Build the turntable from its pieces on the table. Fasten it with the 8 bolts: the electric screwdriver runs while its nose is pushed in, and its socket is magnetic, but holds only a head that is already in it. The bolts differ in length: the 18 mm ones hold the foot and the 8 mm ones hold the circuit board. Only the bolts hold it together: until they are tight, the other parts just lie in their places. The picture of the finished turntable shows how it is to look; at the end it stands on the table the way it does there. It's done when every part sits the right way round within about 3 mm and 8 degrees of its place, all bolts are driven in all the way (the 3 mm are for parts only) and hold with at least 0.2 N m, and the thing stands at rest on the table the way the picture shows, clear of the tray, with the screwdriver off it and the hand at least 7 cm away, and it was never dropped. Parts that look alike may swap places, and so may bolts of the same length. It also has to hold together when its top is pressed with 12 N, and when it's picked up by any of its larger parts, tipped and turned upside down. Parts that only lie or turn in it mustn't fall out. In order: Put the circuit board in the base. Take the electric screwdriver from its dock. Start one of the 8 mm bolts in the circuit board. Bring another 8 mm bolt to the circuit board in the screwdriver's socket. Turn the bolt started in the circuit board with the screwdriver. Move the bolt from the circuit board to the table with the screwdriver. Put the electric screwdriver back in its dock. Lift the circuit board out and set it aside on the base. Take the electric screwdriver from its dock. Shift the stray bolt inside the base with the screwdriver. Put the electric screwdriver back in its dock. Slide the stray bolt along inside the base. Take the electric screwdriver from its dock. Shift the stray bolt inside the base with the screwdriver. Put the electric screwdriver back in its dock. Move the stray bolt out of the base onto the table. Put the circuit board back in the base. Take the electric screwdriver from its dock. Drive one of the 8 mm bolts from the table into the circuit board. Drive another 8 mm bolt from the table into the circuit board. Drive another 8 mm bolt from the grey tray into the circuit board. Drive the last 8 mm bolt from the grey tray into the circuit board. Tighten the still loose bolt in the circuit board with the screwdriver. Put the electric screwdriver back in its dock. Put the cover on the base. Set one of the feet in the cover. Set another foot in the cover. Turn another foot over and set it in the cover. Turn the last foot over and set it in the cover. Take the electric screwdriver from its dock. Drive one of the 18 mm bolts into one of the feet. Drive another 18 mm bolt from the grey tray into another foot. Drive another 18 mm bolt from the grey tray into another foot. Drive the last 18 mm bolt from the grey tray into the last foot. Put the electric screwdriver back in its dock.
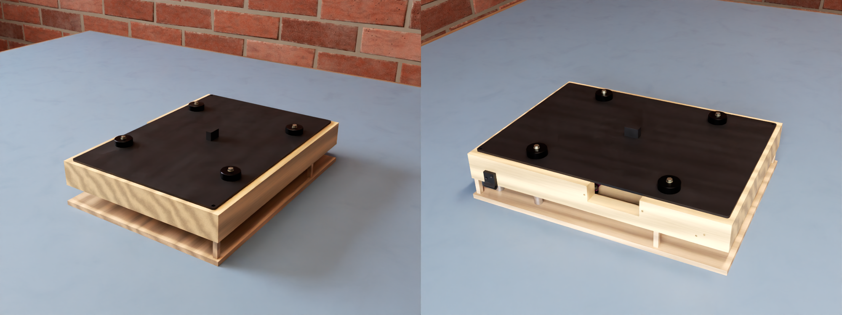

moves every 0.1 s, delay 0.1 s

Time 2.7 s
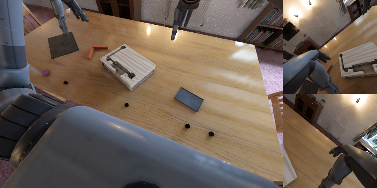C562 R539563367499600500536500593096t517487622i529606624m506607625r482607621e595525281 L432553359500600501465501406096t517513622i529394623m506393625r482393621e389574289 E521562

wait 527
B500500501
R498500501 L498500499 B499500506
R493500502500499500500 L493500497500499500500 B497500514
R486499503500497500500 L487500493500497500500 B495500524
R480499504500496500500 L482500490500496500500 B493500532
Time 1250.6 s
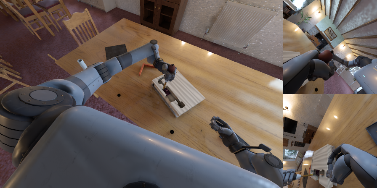C562 R594631280426499567554557562000t518539607i524550609m506543572r487541564e585578158 L535600324485496401401503515000t538441605i524463570m506464569r487467563e451586321 E521562

Li497492487m504489491r503489490
Li497492486m504489491r503489490
Li497492486m504489491r503489490
Li497492486m504489491r503489490
Li497492487m504489490r503489490
Li497492487m504489490r503489490
Li497492486m504489490r503489490
Li497492486m504489491r503489490
Li497492486m504489491r503489490
Li497492487m504489491r503489490
Li497492487m504489491r503489490
Li497492486m504489491r503489490
Li497492486m504489491r503489490
Li497492486m504489490r503489490
Li497492487m504489490r503489490
Li497492487m504489491r503489490
Li497492487m504489491r503489490
Li497492486m504489491r503489490
Li497492486m504489491r503489490
Li497492486m504489490r503489490
Li497492487m504489490r503489490
Li497492487m504489491r503489490
Li497492487m504489491r503489490
Li497492486m504489491r503489490
Li497492486m504489491r503489490
Li497492486m504489490r503489490
Li497492487m504489490r503489490
Li497492487m504489491r503489490
Li497492487m504489491r503489490
Li497492486m504489491r503489490
L500501500501500501500i497492486m504489490r503489490
L501504500i497492486m504489490r503489490
L502507499501500502500i497492487m504489491r503489490
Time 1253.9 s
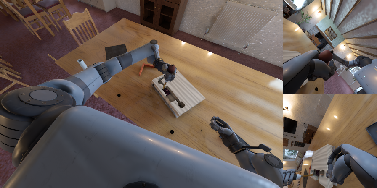C562 R594631280426499567554557562000t518539607i524550609m506543572r487541564e585578158 L536601324485496401401502515000t538441605i524463570m506464569r487467563e451587321 E521562

L502508499501500503500i497492487m504489491r503489490
L501507499i497492486m504489491r503489490
L500505499i497492486m504489491r503489490
L499504499501500500500i497492486m504489491r503489490
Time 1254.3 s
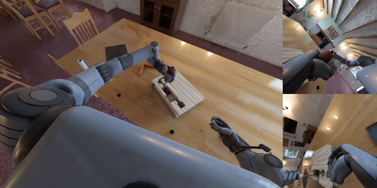C562 R594631280426499567554557562000t518539607i524550609m506543572r487541564e585578158 L536604324485496401401499515000t538441605i524463570m506464569r487467563e452587321 E521562

L499502499i497492487m504489490r503489490
Li497492487m504489490r503489490
L500500500i497492486m504489490r503489490
Li497492486m504489491r503489490
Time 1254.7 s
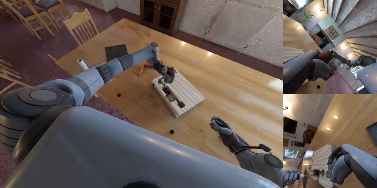C562 R594631280426499567554557562000t518539607i524550609m506543572r487541564e585578158 L536605323485496401401499515000t538441605i524463570m506464569r487467563e452587321 E521562

Li497492486m504489491r503489490
Li497492487m504489491r503489490
Li497492487m504489491r503489490
Li497492486m504489491r503489490
Li497492486m504489491r503489490
Li497492486m504489490r503489490
Li497492487m504489490r503489490
Li497492487m504489490r503489490
Li497492487m504489491r503489490
Li497492486m504489491r503489490
Li497492486m504489491r503489490
Li497492486m504489491r503489490
Li497492487m504489491r503489490
Li497492487m504489491r503489490
Li497492486m504489490r503489490
Li497492486m504489490r503489490
Li497492486m504489490r503489490
Li497492487m504489491r503489490
Li497492487m504489491r503489490
Li497492487m504489491r503489490
Li497492486m504489491r503489490
Li497492486m504489491r503489490
Li497492486m504489490r503489490
Li497492487m504489490r503489490
Li497492487m504489490r503489490
Li497492487m504489491r503489490
Li497492486m504489491r503489490
Li497492486m504489491r503489490
Li497492486m504489491r503489490
Li497492487m504489491r503489490
Li497492487m504489490r503489490
Li497492486m504489490r503489490
Li497492486m504489490r503489490
Li497492486m504489491r503489490
Li497492487m504489491r503489490
Li497492487m504489491r503489490
Li497492486m504489491r503489490
Li497492486m504489491r503489490
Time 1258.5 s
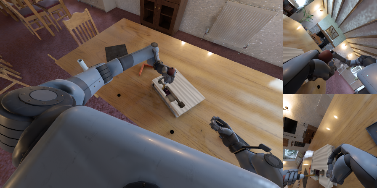C562 R594631280426499567554557562000t518539607i524550609m506543572r487541564e585578158 L536605323485496401401499515000t538441605i524463570m506464569r487467563e452587321 E521562

Li497492486m504489490r503489490
Li497492487m504489490r503489490
Li497492487m504489490r503489490
Li497492487m504489491r503489490
Li497492486m504489491r503489490
Li497492486m504489491r503489490
Li497492486m504489491r503489490
Li497492487m504489491r503489490
Li497492487m504489491r503489490
Li497492486m504489490r503489490
Li497492486m504489490r503489490
Li497492486m504489490r503489490
Li497492487m504489491r503489490
Li497492487m504489491r503489490
Li497492487m504489491r503489490
Li497492486m504489491r503489490
Li497492486m504489490r503489490
Li497492486m504489490r503489490
Li497492487m504489490r503489490
Li497492487m504489491r503489490
Li497492487m504489491r503489490
Li497492486m504489491r503489490
Li497492486m504489491r503489490
Li497492486m504489491r503489490
Li497492487m504489490r503489490
Li497492487m504489490r503489490
Li497492486m504489490r503489490
Li497492486m504489491r503489490
Li497492486m504489491r503489490
Li497492487m504489491r503489490
Li497492487m504489491r503489490
Li497492486m504489491r503489490
Li497492486m504489490r503489490
Li497492486m504489490r503489490
Li497492487m504489490r503489490
Li497492487m504489491r503489490
Li497492487m504489491r503489490
Li497492486m504489491r503489490
Li497492486m504489491r503489490
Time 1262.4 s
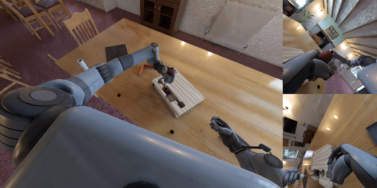C562 R594631280426499567554557562000t518539607i524550609m506543572r487541564e585578158 L536605323485496401401499515000t538441605i524463570m506464569r487467563e452587321 E521562

Li497492486m504489491r503489490
Li497492487m504489490r503489490
Li497492487m504489490r503489490
Li497492486m504489490r503489490
Li497492486m504489491r503489490
Li497492487m504489491r503489490
Li497492487m504489491r503489490
Li497492486m504489491r503489490
Li497492486m504489490r503489490
Li497492486m504489490r503489490
Li497492487m504489490r503489490
Li497492487m504489491r503489490
Li497492487m504489491r503489490
Li497492486m504489491r503489490
Li497492486m504489491r503489490
Li497492486m504489491r503489490
Li497492487m504489490r503489490
L499499500i497492487m504489490r503489490
L498499500i497492486m504489490r503489490
Li497492486m504489491r503489490
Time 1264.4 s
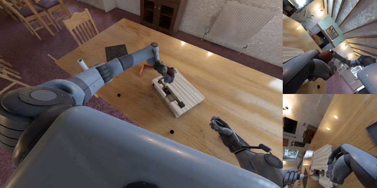C562 R594631280426499567554557562000t518539607i524550609m506543572r487541564e585578158 L536605324485496401401499515000t538441605i524463570m506464569r487467563e452587321 E521562

L499500500i497492487m504489491r503489490
L499500501i497492487m504489491r503489490
Li497492487m504489491r503489490
L500500500i497492486m504489490r503489490
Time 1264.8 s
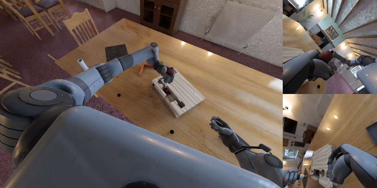C562 R594631280426499567554557562000t518539607i524550609m506543572r487541564e585578158 L535605324485496401401500515000t538441605i524463570m506464569r487467563e452587321 E521562

L500501500i497492486m504489490r503489490
L500501500i497492486m504489490r503489490
Li497492487m504489491r503489490
Li497492487m504489491r503489490
Li497492487m504489491r503489490
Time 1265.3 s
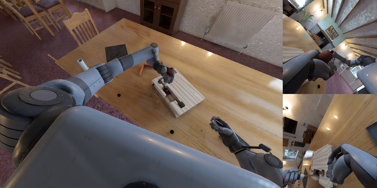C562 R594631280426499567554557562000t518539607i524550609m506543572r487541564e585578158 L536606324485496401401499515000t538441605i524463570m506464569r487467563e452587321 E521562

Li497492487m504489491r503489490
Li497492487m504489490r503489490
Li497492486m504489490r503489490
Li497492486m504489490r503489490
Li497492487m504489491r503489490
Li497492487m504489491r503489490
Li497492487m504489491r503489490
L499500500501499501500i497492487m504489490r503489490
Li497492487m504489490r503489490
Li497492487m504489490r503489490
Li497492487m504489491r503489490
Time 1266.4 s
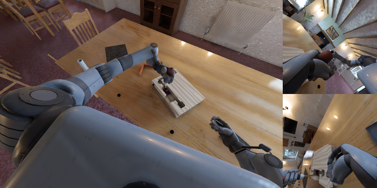C562 R594631280426499567554557562000t518539607i524550609m506543572r487541564e585578158 L535606324485497401401499515000t538441605i524463570m506464569r487467563e452588321 E521562

Li497492487m504489491r503489490
Li497492487m504489491r503489490
Li497492487m504489490r503489490
Li497492487m504489490r503489490
Li497492487m504489490r503489490
Li497492487m504489491r503489490
Li497492487m504489491r503489490
Li497492487m504489491r503489490
Li497492487m504489490r503489490
Li497492487m504489490r503489490
Li497492487m504489490r503489490
Li497492487m504489490r503489490
Li497492487m504489490r503489490
Li497492487m504489491r503489490
Li497492487m504489491r503489490
Li497492487m504489491r503489490
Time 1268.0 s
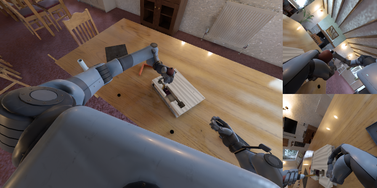C562 R594631280426499567554557562000t518539607i524550609m506543572r487541564e585578158 L535606324485497401401499515000t538441605i524463570m506464569r487467563e452588321 E521562

Li497492487m504489490r503489490
Li497492487m504489490r503489490
Li497492487m504489490r503489490
Li497492487m504489490r503489490
